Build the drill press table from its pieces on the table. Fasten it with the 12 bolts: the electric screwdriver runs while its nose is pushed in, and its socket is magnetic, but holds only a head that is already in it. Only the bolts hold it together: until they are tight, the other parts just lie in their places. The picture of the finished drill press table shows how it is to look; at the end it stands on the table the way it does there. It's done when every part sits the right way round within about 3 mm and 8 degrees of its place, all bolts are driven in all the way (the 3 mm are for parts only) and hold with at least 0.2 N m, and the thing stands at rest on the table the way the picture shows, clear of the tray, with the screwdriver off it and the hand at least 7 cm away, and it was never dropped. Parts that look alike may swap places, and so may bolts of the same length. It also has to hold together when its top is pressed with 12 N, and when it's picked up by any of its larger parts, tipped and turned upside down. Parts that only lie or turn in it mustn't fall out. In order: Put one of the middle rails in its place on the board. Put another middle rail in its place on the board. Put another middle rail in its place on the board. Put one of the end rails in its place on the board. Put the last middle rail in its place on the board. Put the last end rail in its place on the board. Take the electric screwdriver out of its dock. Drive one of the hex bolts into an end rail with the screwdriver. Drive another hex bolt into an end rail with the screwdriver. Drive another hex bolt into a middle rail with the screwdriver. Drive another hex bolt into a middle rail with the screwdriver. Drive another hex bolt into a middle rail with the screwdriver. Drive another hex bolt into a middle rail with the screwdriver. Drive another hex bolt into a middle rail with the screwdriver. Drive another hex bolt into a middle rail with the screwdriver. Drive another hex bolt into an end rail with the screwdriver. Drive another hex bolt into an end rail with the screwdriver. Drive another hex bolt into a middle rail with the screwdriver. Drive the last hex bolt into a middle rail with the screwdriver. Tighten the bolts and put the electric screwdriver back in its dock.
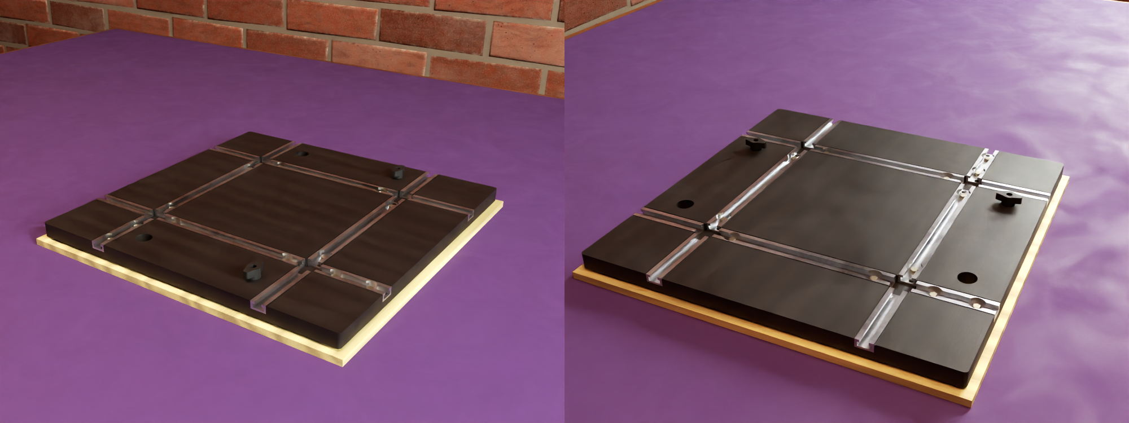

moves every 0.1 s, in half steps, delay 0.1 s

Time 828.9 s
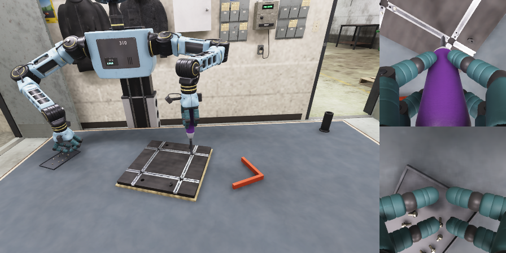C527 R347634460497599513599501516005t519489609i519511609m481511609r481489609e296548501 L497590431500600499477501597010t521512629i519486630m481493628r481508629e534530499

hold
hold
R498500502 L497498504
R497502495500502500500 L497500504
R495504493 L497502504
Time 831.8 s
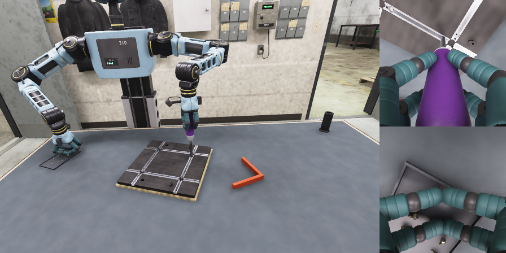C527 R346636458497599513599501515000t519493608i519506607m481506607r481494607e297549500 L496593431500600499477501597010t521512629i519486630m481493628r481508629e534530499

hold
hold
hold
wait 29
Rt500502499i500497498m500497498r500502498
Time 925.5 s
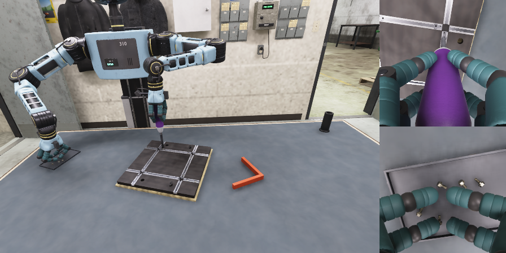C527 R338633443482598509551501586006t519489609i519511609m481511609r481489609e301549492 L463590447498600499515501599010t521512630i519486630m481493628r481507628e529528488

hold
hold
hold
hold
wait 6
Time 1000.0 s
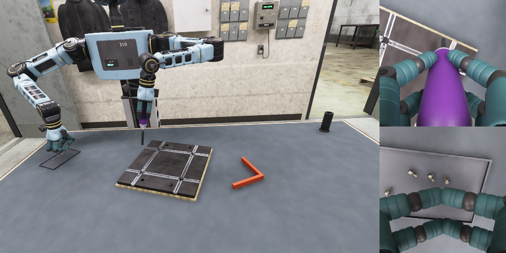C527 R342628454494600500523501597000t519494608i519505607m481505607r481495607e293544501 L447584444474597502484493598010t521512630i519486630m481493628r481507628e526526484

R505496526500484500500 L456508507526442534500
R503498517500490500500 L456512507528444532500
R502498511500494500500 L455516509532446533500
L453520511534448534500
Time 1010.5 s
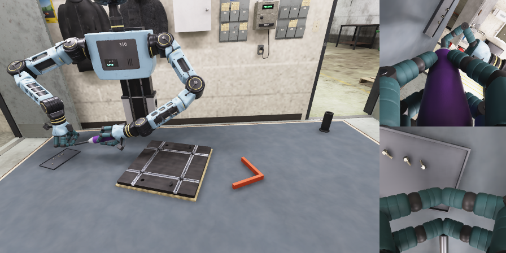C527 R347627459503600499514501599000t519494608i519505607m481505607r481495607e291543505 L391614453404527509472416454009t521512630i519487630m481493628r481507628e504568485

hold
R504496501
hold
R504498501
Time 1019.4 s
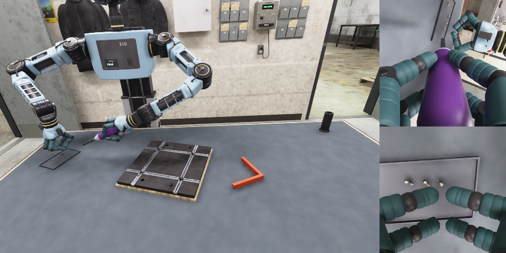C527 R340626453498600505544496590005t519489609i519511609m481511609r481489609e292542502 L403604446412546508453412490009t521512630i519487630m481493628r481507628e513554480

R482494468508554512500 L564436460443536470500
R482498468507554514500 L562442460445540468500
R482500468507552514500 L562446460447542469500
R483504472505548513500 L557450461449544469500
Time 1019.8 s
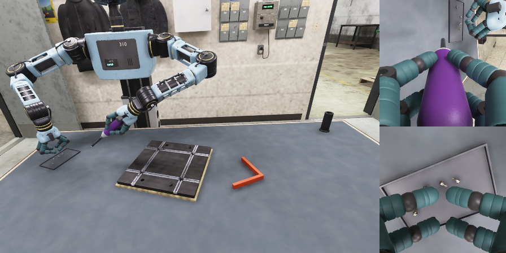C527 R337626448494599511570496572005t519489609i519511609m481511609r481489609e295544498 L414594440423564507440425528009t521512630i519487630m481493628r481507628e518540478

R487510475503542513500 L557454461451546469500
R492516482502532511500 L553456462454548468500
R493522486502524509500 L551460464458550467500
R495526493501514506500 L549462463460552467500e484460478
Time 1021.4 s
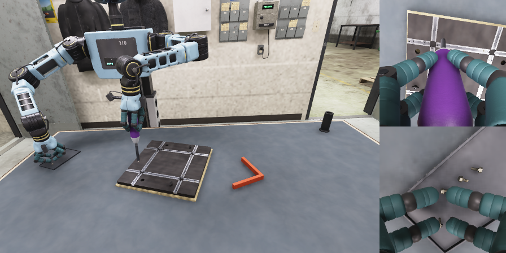C527 R335633442489598517587501549005t519489609i519511609m481511609r481489609e301548492 L445584415491600501518500598009t521512630i519487630m481494628r481507628e507521466

L511528496498516491500
L506524501
L504518503
hold
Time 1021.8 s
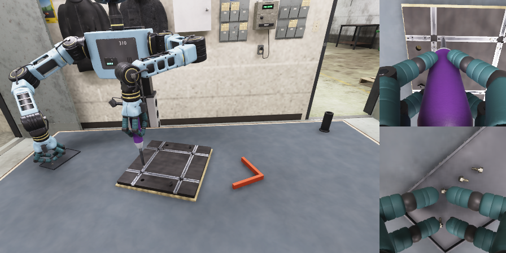C527 R335633442489598517587501549005t519489609i519511609m481511609r481489609e301548492 L447589414496600501527500596009t521512630i519487630m481494628r481507628e505523465

hold
hold
hold
hold
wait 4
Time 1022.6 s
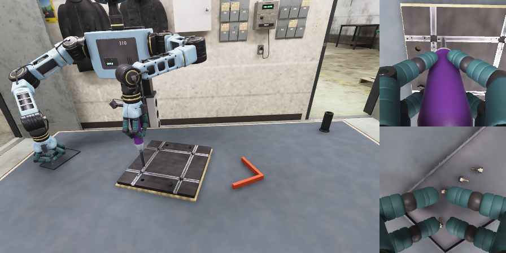C527 R335633442489598517587501549005t519489609i519511609m481511609r481489609e301548492 L447590414496600501527500596009t521512630i519487630m481494628r481507628e505523465

hold
hold
hold
hold
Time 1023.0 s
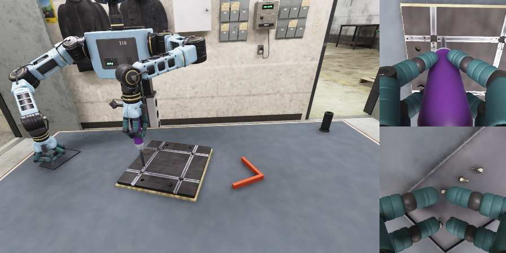C527 R335633442489598517587501549005t519489609i519511609m481511609r481489609e301548492 L447590414496600501527500596009t521512630i519487630m481494628r481507628e505523465

hold
hold
hold
hold
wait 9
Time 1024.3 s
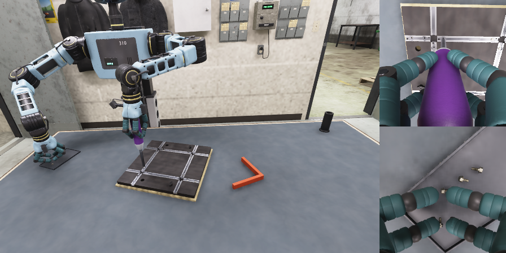C527 R335633442489598517587501549005t519489609i519511609m481511609r481489609e301548492 L447590414496600501527500596009t521512630i519487630m481494628r481507628e505523465

hold
hold
hold
hold
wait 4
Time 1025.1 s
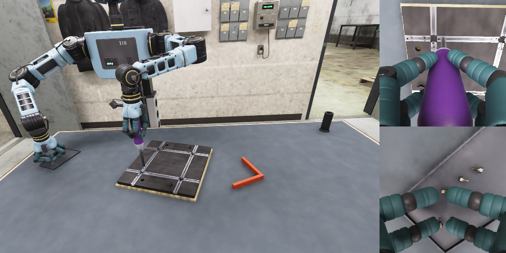C527 R335633442489598517587501549005t519489609i519511609m481511609r481489609e301548492 L447590414496600501527500596009t521512630i519487630m481494628r481507628e505523465

hold
hold
hold
hold
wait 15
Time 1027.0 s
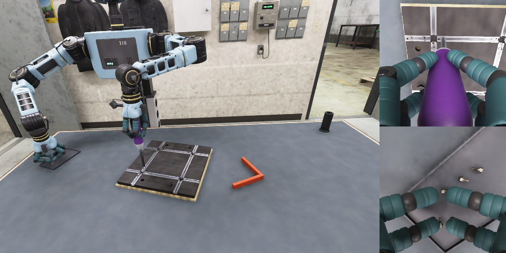C527 R335633442489598517587501549005t519489609i519511609m481511609r481489609e301548492 L447590414496600501527500596009t521512630i519487630m481494628r481507628e505523465

hold
hold
hold
hold
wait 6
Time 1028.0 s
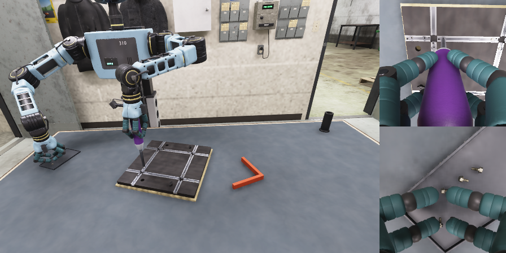C527 R335633442489598517587501549005t519489609i519511609m481511609r481489609e301548492 L447590414496600501527500596009t521512630i519487630m481494628r481507628e505523465

hold
hold
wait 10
L500498502
R500500498 L500502502
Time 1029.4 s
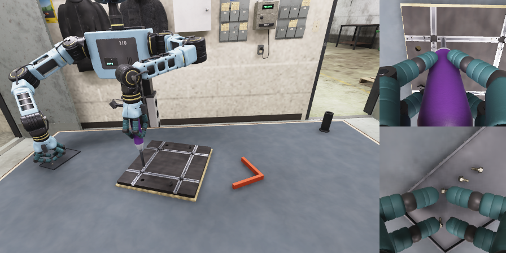C527 R335633442489598517587501549005t519489609i519511609m481511609r481489609e301548492 L447590414496600501527500596009t521512630i519487630m481494628r481507628e505523465

R499502494 L498504502
R499506494 L500506502
R499508496 L500504502
R498510500 L502504502
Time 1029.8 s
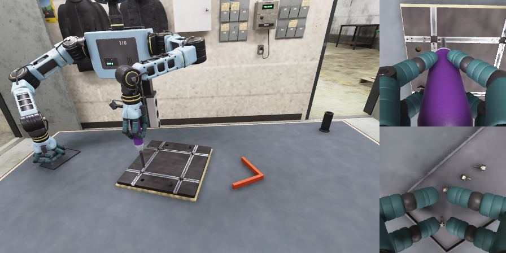C527 R335634441489598517587501549005t519489609i519511609m481511609r481489609e302549491 L446591414496600501527500596009t521512630i519487630m481494628r481507628e505524465

R500510502 L501502504
L501502504
R500504502
Rt500501499i500497498m500497498r500503498 L500500502
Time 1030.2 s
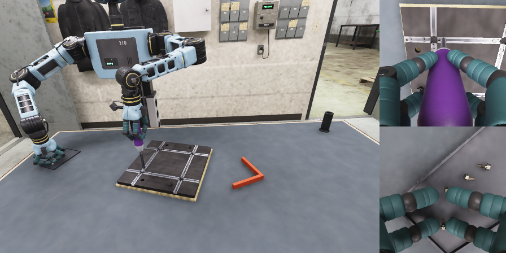C527 R334636441489598517587501549005t519489609i519511609m481511609r481489609e302549491 L446592414496600501527500596009t521512630i519487630m481494628r481507628e505524465

Rt500502499 L500500502
Ri500496498m500497498r500503498 L500502502
Rm500498499r500502499 L502502502
R502498502t500501499i500498499r500502499 L502502502
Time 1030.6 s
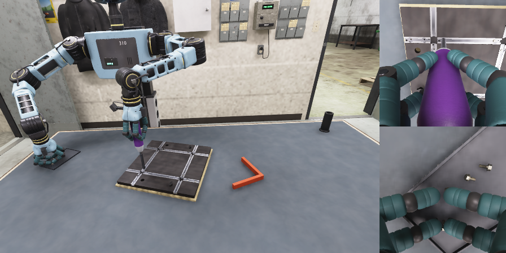C527 R334636441489598517587501549001t519491608i519508608m481508607r481491607e302550491 L446592414496600501527500596009t521512630i519487630m481494628r481507628e505525465

Rt500501500m500498500 L502502502
Rt500501500 L502502502
Rt500501500i500499500r500501500
Rt500501500r500502500
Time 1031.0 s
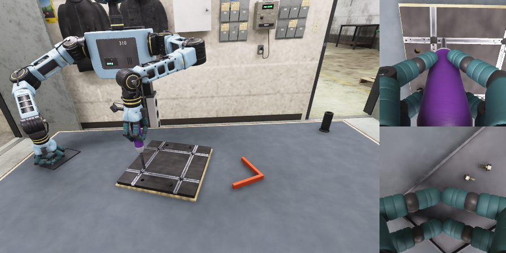C527 R334636441489598517587501549000t519492608i519506607m481507607r481493607e302550491 L446593414496600501527500596009t521512630i519487630m481494628r481507628e505525465

Rt500501500 L502502502
Rt500501500i500498500
Rm500498499r500502499
Rt500501499
Rt500502499
Rr500502499
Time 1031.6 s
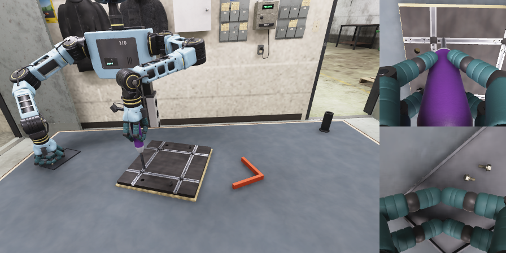C527 R334636441489598517587501549000t519492608i519506608m481507607r481493608e302550491 L446593414496600501527500596009t521512630i519487630m481494628r481507627e505525465

hold
Ri500498499
Rm500498500
hold
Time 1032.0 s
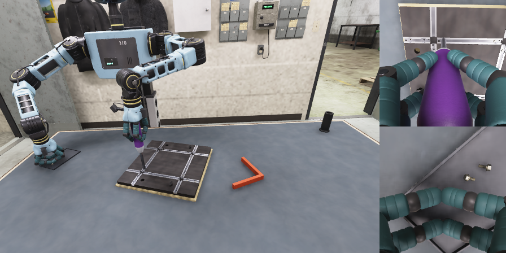C527 R334636441489598517587501549000t519493608i519506608m481506607r481494607e302550491 L447593414496600501527500596009t521512630i519487630m481494628r481507627e505525465

hold
Rr500502499
hold
hold
hold
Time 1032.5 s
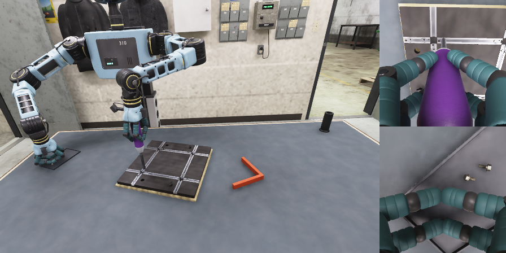C527 R334636441489598517587501549000t519493608i519506608m481505608r481494607e302550491 L447593414496600501527500596009t521512630i519487630m481494628r481507627e505525465

hold
hold
hold
hold
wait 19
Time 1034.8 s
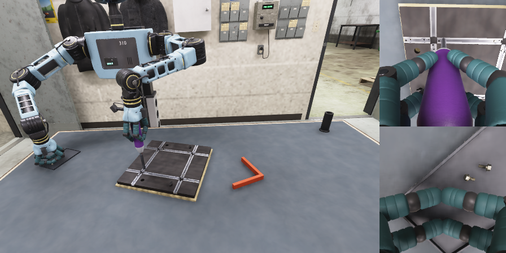C527 R334636441489598517587501549000t519493608i519506608m481505608r481494607e302550491 L447593414496600501527500596009t521512630i519487630m481494628r481507627e505525465

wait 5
Rt500503498i500495497m500496497r500504497
Rt500506496i500492494m500493494r500508494 L502504502
Rt500507496i500491493m500491493r500509494 L502508502
Ri500491493r500509493 L502510502
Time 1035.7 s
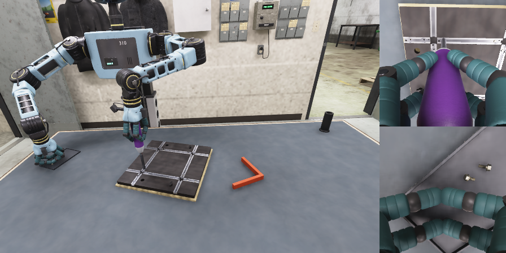C527 R334636441489598517587501549000t519494608i519505607m481505608r481495607e302550491 L447593414496600501527500596009t521512630i519487630m481494628r481507627e505525465

Rt500506496 L502510502
Rr500509493 L500510502
L502510502
hold
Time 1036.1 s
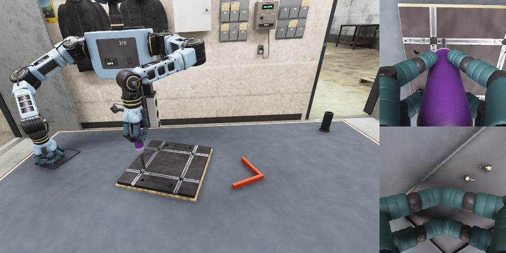C527 R334636441489598517587501549000t519494608i519505607m481505608r481495607e302550491 L446594414496600501527500596009t521512630i519487630m481494628r481506627e505525465

hold
L502508502
hold
hold
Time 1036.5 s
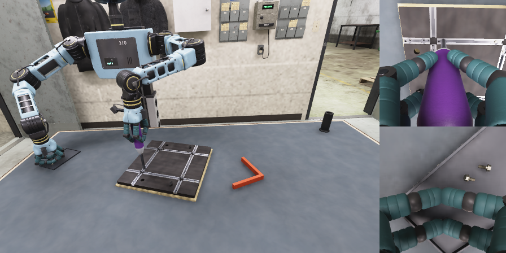C527 R334636441489598517587501549000t519494608i519505607m481505608r481495607e302550491 L446594414496600501527500596009t521512630i519487630m481494627r481507627e504526465

L502508502
R502494500
R502490500
R502484500 L502508502
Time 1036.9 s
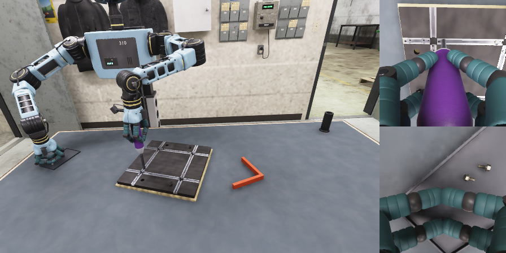C527 R334636441489598517587501549000t519494608i519505607m481505608r481495607e302550491 L446595414496600501527500596009t521512630i519487630m481494627r481507627e504526465

R502478502
R502472502
R502470500
R502472500
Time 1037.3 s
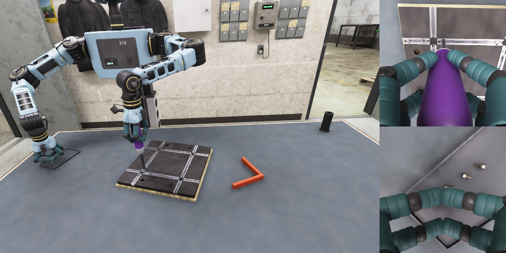C527 R334632441489598517587501549000t519494608i519505607m481505608r481495607e301548491 L446595414496600501527500596009t521512630i519487630m481494627r481507627e504526465

R502478502
R502486502
L502506500
R502496500
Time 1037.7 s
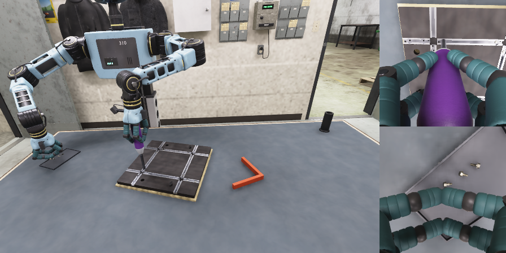C527 R335629441489598517587501549000t519494608i519505607m481505608r481495607e300547492 L446595414496600501527500596009t521512630i519487630m481494627r481507627e504526465

hold
hold
hold
hold
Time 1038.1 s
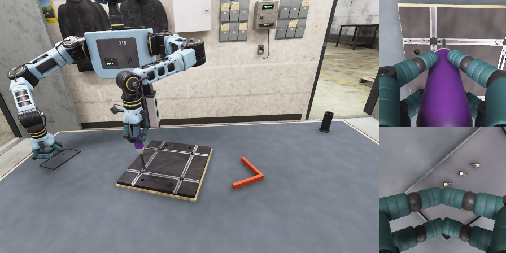C527 R335628441489598517587501549000t519494608i519505607m481505608r481495607e300547492 L446595414496600501527500596009t521512630i519487630m481494627r481507627e504526464

L502506502
hold
hold
hold
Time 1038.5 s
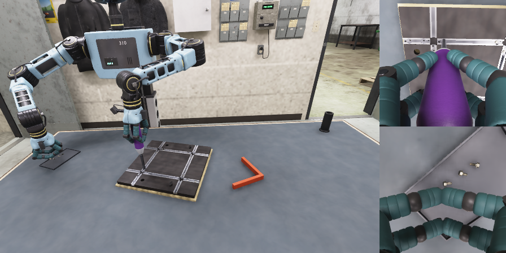C527 R335628441489598517587501549000t519494608i519505607m481505608r481495607e300547492 L446595414496600501527500596008t522511629i519487630m481495627r481508628e504526464

hold
hold
hold
hold
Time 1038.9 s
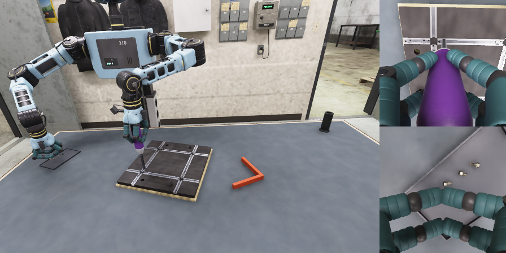C527 R335628441489598517587501549000t519494608i519505607m481505608r481495607e300547492 L446595414496600501527500596008t522512629i519487630m481494627r481507627e504526464

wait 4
Lt497490496i500517492m500510495r500489495
Lt497494498i500512496m500506498r500494498
Lt497496499i500508497m500502500r500497500
Lt497497499i500506498m500500501r500500501
Lt497498500i500504499m500498501r500502501
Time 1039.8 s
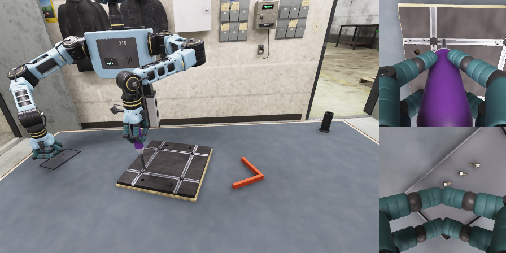C527 R335628441489598517587501549000t519494608i519505607m481505608r481495607e300547492 L446595414496600501527500596010t521512630i519486630m481493628r481507628e504526464

Lt497499500i500502499m500497501r500503501
Lm500496501r500504501
Lt498500500i500501500r500505502
Li500501500m500496502
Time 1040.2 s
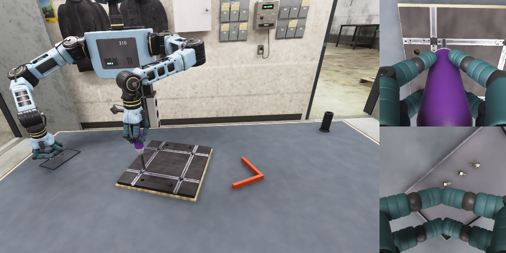C527 R335628441489598517587501549000t519494608i519505607m481505608r481495607e300547492 L446595414496600501527500596011t521513630i519486630m481492628r481508628e504526464

Lm500495502
Lt498500500i500500499r500506502
Li500499500
Lt498501500
Lt498497499i500505498m500501500r500501501
Lt498492497i500514495m500508497r500493498
Lt498486494i500521490m500516492r500486493
L502506502r500486493
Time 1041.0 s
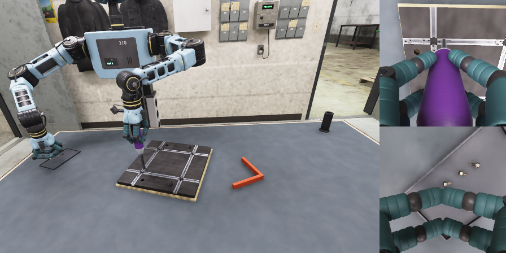C527 R335628441489598517587501549000t519494608i519505607m481505608r481495607e300547492 L446595414496600501527500596011t521513630i519486630m481492628r481508628e504526464

L502504502t497486494i500521490m500516492r500485493
L502500502
L502490502
L500480502
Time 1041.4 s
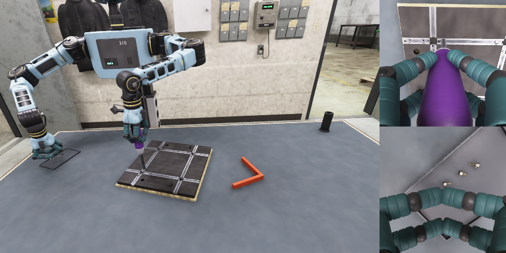C527 R335628441489598517587501549000t519494608i519505607m481505608r481495607e300547492 L446595414497600501527500596009t521512630i519487630m481493628r481507628e504526464

L500470502
L499456504
L501448506
L501454506
